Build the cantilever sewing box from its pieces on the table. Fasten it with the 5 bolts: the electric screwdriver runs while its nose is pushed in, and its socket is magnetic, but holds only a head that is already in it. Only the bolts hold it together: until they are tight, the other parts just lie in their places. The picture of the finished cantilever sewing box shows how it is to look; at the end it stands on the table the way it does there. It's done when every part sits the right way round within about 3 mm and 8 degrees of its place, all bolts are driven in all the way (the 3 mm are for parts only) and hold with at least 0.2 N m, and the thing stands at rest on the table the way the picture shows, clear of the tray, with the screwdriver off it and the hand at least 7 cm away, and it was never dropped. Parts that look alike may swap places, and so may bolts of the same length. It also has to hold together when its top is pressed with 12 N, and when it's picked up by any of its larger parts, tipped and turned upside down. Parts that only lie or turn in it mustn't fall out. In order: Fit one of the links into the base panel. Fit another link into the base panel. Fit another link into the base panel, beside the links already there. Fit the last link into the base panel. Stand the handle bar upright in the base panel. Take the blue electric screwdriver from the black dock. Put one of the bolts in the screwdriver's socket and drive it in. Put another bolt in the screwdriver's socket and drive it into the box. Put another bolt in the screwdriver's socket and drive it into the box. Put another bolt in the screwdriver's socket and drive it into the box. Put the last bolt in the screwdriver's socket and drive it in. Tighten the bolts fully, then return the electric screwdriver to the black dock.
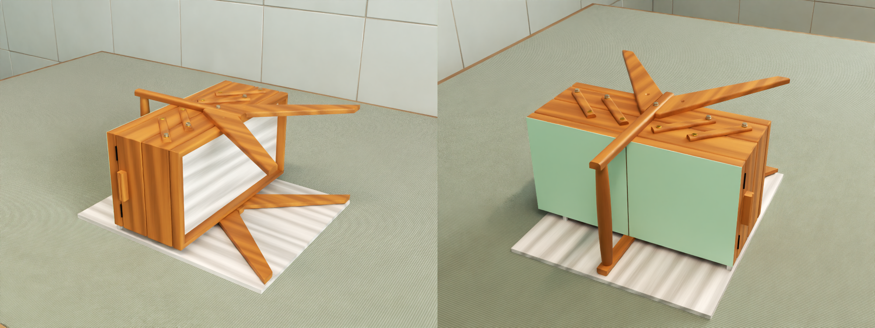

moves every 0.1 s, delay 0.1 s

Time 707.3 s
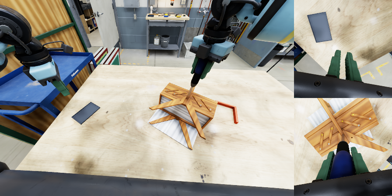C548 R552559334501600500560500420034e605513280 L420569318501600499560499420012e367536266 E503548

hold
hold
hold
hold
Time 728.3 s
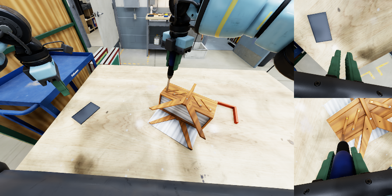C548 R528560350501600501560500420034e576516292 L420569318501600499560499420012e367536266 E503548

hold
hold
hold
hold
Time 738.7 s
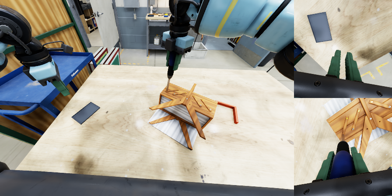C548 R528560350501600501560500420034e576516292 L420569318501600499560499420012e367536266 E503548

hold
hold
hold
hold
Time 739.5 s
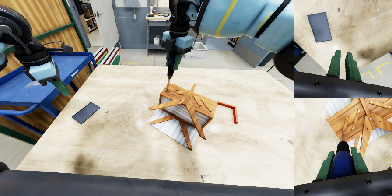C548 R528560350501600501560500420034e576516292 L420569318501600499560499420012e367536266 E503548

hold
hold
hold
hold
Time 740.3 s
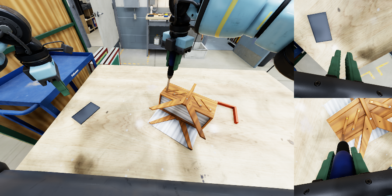C548 R528560350501600501560500420034e576516292 L420569318501600499560499420012e367536266 E503548

hold
hold
hold
hold
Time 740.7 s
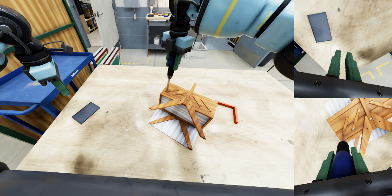C548 R528560350501600501560500420034e576516292 L420569318501600499560499420012e367536266 E503548

hold
hold
hold
hold
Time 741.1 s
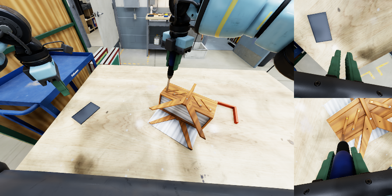C548 R528560350501600501560500420034e576516292 L420569318501600499560499420012e367536266 E503548

hold
hold
hold
hold
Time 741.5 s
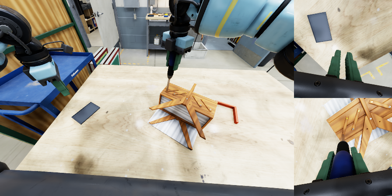C548 R528560350501600501560500420034e576516292 L420569318501600499560499420012e367536266 E503548

hold
hold
hold
hold
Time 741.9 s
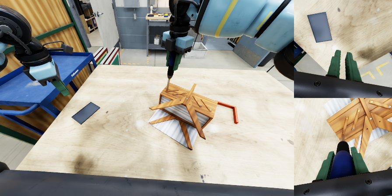C548 R528560350501600501560500420034e576516292 L420569318501600499560499420012e367536266 E503548

hold
hold
hold
hold
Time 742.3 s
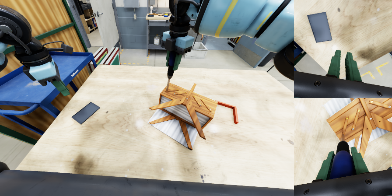C548 R528560350501600501560500420034e576516292 L420569318501600499560499420012e367536266 E503548

hold
hold
hold
hold
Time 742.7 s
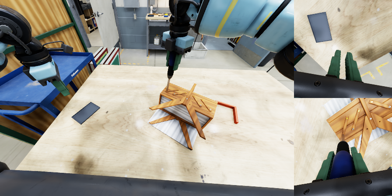C548 R528560350501600501560500420034e576516292 L420569318501600499560499420012e367536266 E503548

hold
hold
hold
hold
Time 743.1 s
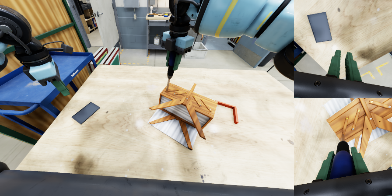C548 R528560350501600501560500420034e576516292 L420569318501600499560499420012e367536266 E503548

hold
hold
hold
hold
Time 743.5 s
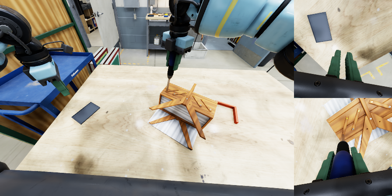C548 R528560350501600501560500420034e576516292 L420569318501600499560499420012e367536266 E503548

hold
hold
hold
hold
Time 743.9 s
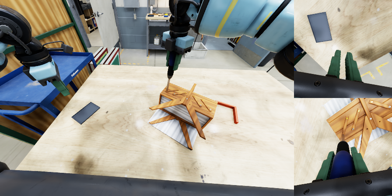C548 R528560350501600501560500420034e576516292 L420569318501600499560499420012e367536266 E503548

hold
hold
hold
hold
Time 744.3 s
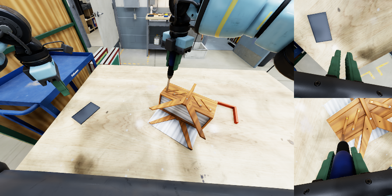C548 R528560350501600501560500420034e576516292 L420569318501600499560499420012e367536266 E503548

hold
hold
hold
hold
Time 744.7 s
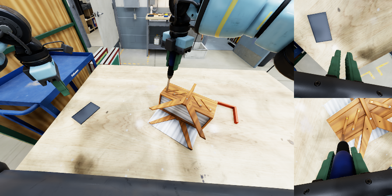C548 R528560350501600501560500420034e576516292 L420569318501600499560499420012e367536266 E503548

hold
hold
hold
hold
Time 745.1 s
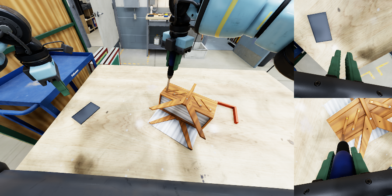C548 R528560350501600501560500420034e576516292 L420569318501600499560499420012e367536266 E503548

hold
hold
hold
hold
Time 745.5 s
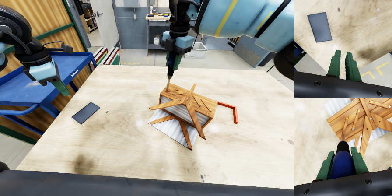C548 R528560350501600501560500420034e576516292 L420569318501600499560499420012e367536266 E503548

hold
hold
hold
hold
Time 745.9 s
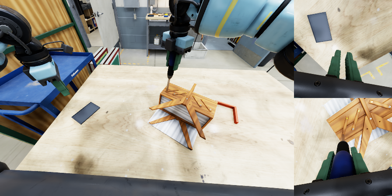C548 R528560350501600501560500420034e576516292 L420569318501600499560499420012e367536266 E503548

hold
hold
hold
hold
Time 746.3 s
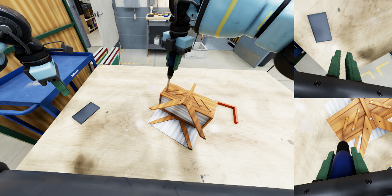C548 R528560350501600501560500420034e576516292 L420569318501600499560499420012e367536266 E503548

hold
hold
hold
hold
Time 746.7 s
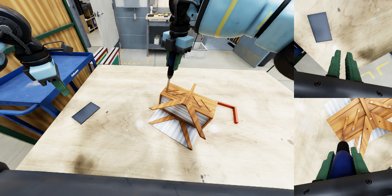C548 R528560350501600501560500420034e576516292 L420569318501600499560499420012e367536266 E503548

hold
hold
hold
hold
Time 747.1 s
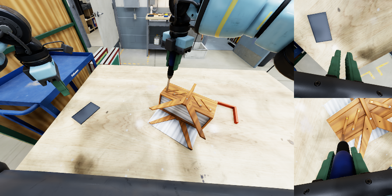C548 R528560350501600501560500420034e576516292 L420569318501600499560499420012e367536266 E503548

hold
hold
hold
hold
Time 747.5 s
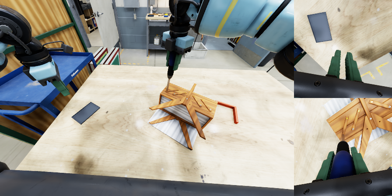C548 R528560350501600501560500420034e576516292 L420569318501600499560499420012e367536266 E503548

hold
hold
hold
hold
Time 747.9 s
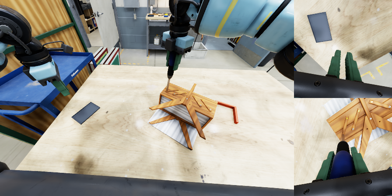C548 R528560350501600501560500420034e576516292 L420569318501600499560499420012e367536266 E503548

hold
hold
hold
hold
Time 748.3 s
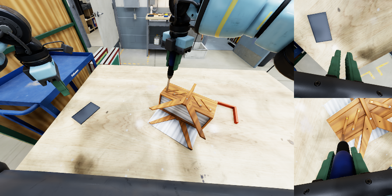C548 R528560350501600501560500420034e576516292 L420569318501600499560499420012e367536266 E503548

hold
hold
hold
hold
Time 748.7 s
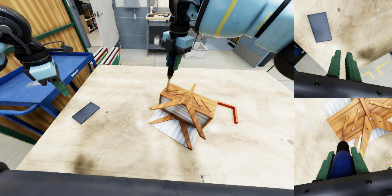C548 R528560350501600501560500420034e576516292 L420569318501600499560499420012e367536266 E503548

hold
hold
hold
hold
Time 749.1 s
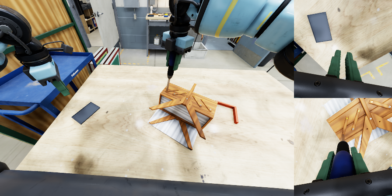C548 R528560350501600501560500420034e576516292 L420569318501600499560499420012e367536266 E503548

hold
hold
hold
hold
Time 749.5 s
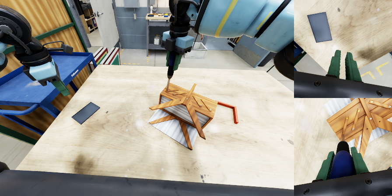C548 R528560350501600501560500420034e576516292 L420569318501600499560499420012e367536266 E503548

hold
hold
hold
hold
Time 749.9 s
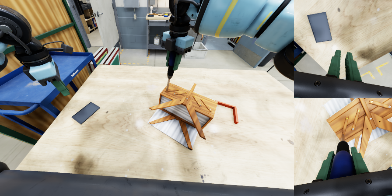C548 R528560350501600501560500420034e576516292 L420569318501600499560499420012e367536266 E503548

hold
hold
hold
hold
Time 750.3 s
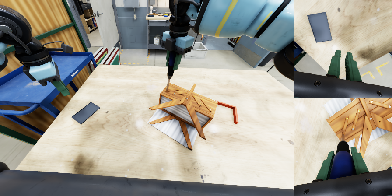C548 R528560350501600501560500420034e576516292 L420569318501600499560499420012e367536266 E503548

hold
hold
hold
hold
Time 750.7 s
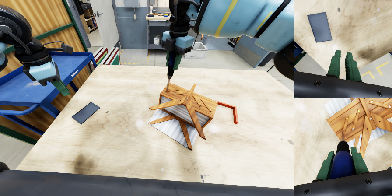C548 R528560350501600501560500420034e576516292 L420569318501600499560499420012e367536266 E503548

hold
hold
hold
hold
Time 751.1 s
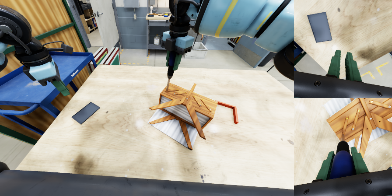C548 R528560350501600501560500420034e576516292 L420569318501600499560499420012e367536266 E503548

hold
hold
hold
hold
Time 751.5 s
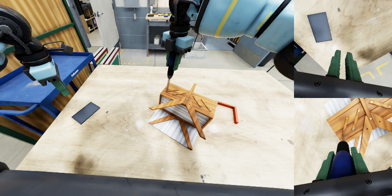C548 R528560350501600501560500420034e576516292 L420569318501600499560499420012e367536266 E503548

hold
hold
hold
hold
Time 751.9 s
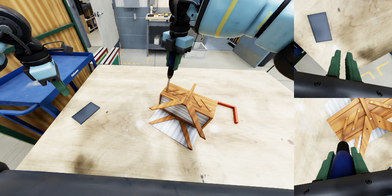C548 R528560350501600501560500420034e576516292 L420569318501600499560499420012e367536266 E503548

hold
hold
hold
hold
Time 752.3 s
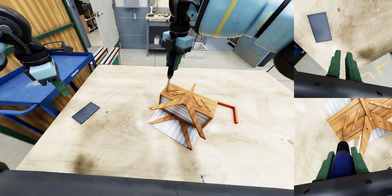C548 R528560350501600501560500420034e576516292 L420569318501600499560499420012e367536266 E503548

hold
hold
R500497499
R501488498
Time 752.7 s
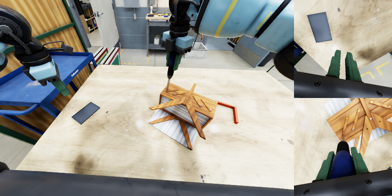C548 R528560350501600500560500420034e576515292 L420569318501600499560499420012e367536266 E503548

R505476495499501500500e500486494
R511462491499504500500
R521464485500508500500
R531473480500512500500
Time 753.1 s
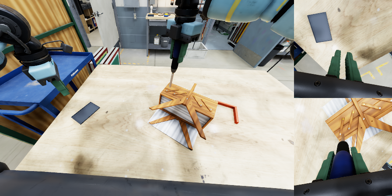C548 R531548347501600499556499417034e576510289 L420569317501600499560499420012e367536266 E503548

R538482476500514500500
R541487473500514500500
R541492472499514501500
R540495472499514501500
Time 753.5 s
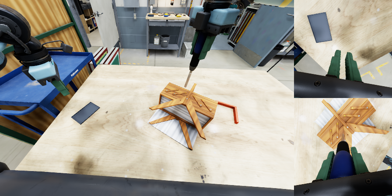C548 R548541336501600500538500408034e593505281 L420569317501600499560499420012e367536266 E503548

R540498472499514500500
R540499472500515500500e538500471
R539501472500515500500
R538502472499514500500
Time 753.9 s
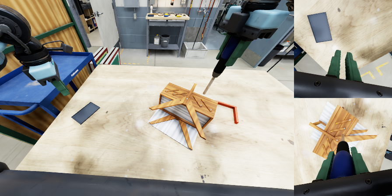C548 R565540324500600500517500401034e612505270 L420569317501600499560499420012e367536266 E503548

R537505474499513500500
R534505476500512500500
R530505479500508500500
R525505482499505500500
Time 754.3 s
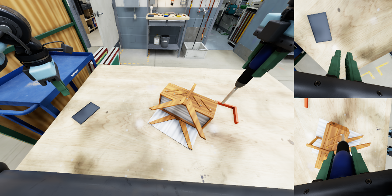C548 R582543312500600500497500400034e628511254 L420569317501600499560499420012e367536266 E503548

R519505487
R513503492500501499500
R507501496
hold
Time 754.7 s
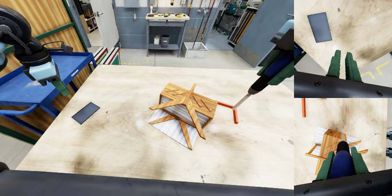C548 R588545308500600499494499400034e632514250 L420569317501600499560499420012e367536266 E503548

hold
hold
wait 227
R494501503
R487503508e493494508
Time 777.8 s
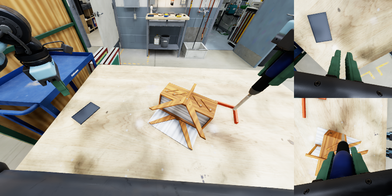C548 R589545308500600499495499400034e632514250 L420569317501600499560499420012e367536266 E503548

R479508513
R474512517
R477516515
R483518511
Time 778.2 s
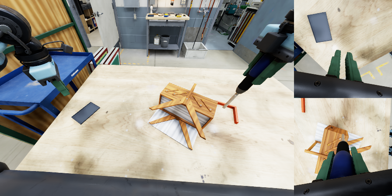C548 R580549313501600499494499400034e627512256 L420569317501600499560499420012e367536266 E503548

R491517505
R497513502
R500507500
hold
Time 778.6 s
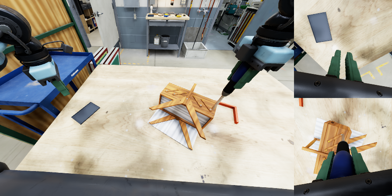C548 R575556316501600499495499400034e625513260 L420569317501600499560499420012e367536266 E503548

hold
R500499500
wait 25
R500500501
R500502503
